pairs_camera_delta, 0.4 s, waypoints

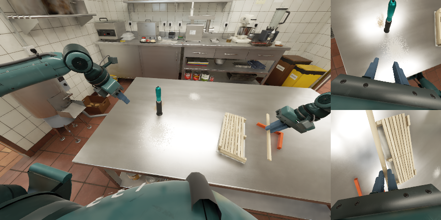R 508 93 533, -28 57 77, -78 -61 16, 10. L -185 -50 484, 27 45 85, 78 42 -47, 40. Base. Head 14 42. Camera 569, 0 -74 -67

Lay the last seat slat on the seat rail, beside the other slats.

R: position x=+0 y=+0 z=+0 rotation rx=+0.0 ry=+0.1 rz=+0.0 grip=-10 | L: position x=+0 y=+0 z=+0 | base forward=+3 left=-23 turn_left=+5.4 | head pan=-0.2 tilt=+0.0
